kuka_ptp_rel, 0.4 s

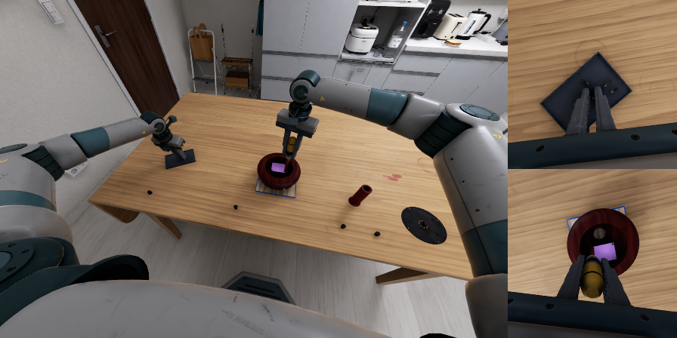R joints 86 18 -87 91 -93 91 -87, 619 -26 942, -1 0 -100, 35 94 0, 29. L joints 58 62 -73 87 -109 66 24, 644 504 777, 23 -1 -97, -1 -100 0, 10. Torso joints 706. Base. Camera 131 18 1425, 61 13 -78, 20 -98 0

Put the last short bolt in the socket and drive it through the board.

R: PTP_REL {A1 0.01, A2 0.01, A3 0.00, A4 0.06, A5 0.00, A6 0.01, A7 0.05}
R: GRIP(19.4)
L: PTP_REL {A1 2.53, A2 -3.35, A3 -1.03, A4 -5.85, A5 4.48, A6 9.49, A7 -3.71}
L: GRIP(9.9)
SET_base({forward 0.2, left -0.2, turn_left -0.05})
